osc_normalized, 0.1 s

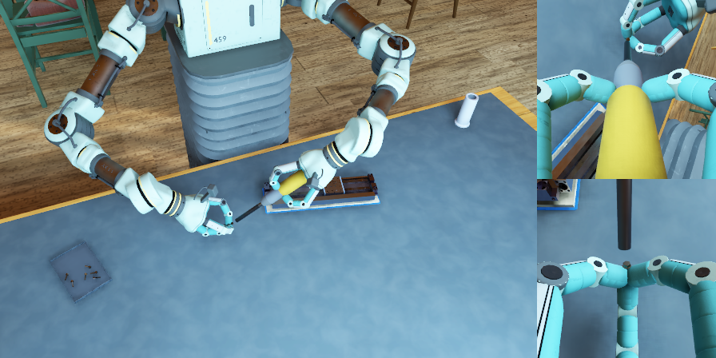R 520 -167 44, 20 74 -64, 76 -53 -38, 0, tips 0 -7 133, 7 4 133, -6 5 133. L 549 -44 156, -18 -73 -66, -16 -64 75, 24, tips 0 23 132, 17 -9 132, -16 -9 132. Base. Camera 1218 -331 986, -63 24 -73, 36 93 0

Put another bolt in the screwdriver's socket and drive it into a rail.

[0.003, 0.013, 0.008, 0.000, 0.000, 0.000, 1.00, 0.000, 0.000, 0.000, 0.000, 0.000, 0.000, 0.000, 0.000, 0.000, 0.000, 0.000, 0.000, 0.000, 0.000, 0.000, 0.88, 0.000, 0.000, 0.000, 0.000, 0.000, 0.000, 0.000, 0.000, 0.000, 0.000, 0.000, 0.000]
